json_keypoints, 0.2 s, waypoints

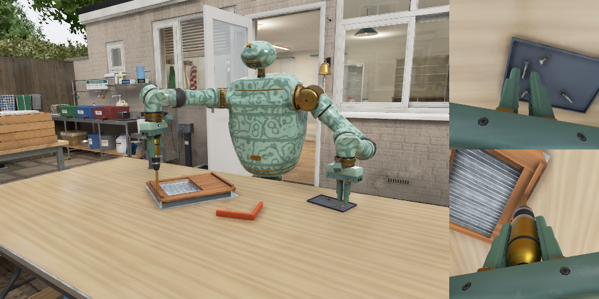R 661 -148 951, 0 -1 -100, 98 18 0, 30. L 362 468 794, 0 0 -100, -24 -97 0, 12. Base. Camera 1456 730 1182, -80 -56 -19, -57 82 -2
{"right": {"points": [660.2, -147.4, 1070.5, 635.9, -152.5, 950.4, 685.6, -143.6, 950.6]}, "left": {"points": [362.4, 467.9, 913.6, 358.4, 452.5, 793.5, 366.3, 483.9, 793.6]}, "base": [0.0, 0.0, 0.000]}

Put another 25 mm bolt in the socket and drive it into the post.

{"right": {"points": [660.9, -147.8, 1065.2, 642.4, -151.8, 945.3, 679.4, -145.0, 945.2]}, "left": {"points": [363.4, 468.4, 897.2, 358.7, 452.4, 777.2, 366.6, 483.8, 777.1]}, "base": [-0.1, -0.2, 0.000]}
